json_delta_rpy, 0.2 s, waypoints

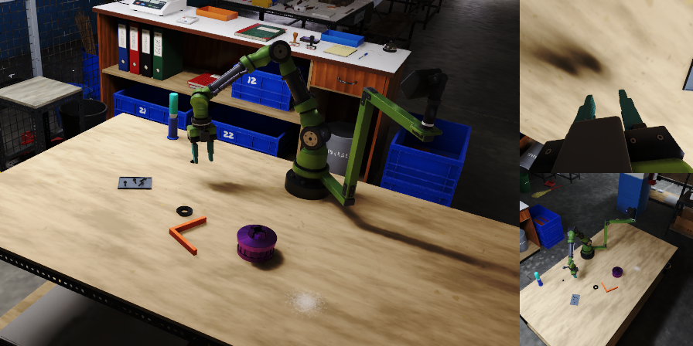R 363 -136 87, -7 11 -99, 100 0 -7, 44. Camera 853 1462 948, -36 -80 -47, -93 36 10

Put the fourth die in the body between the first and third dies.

{"arm": {"position": {"x": 3.4, "y": -49.9, "z": -8.5}, "rotation": {"roll": -1.5, "pitch": -2.3, "yaw": 16.0}}}
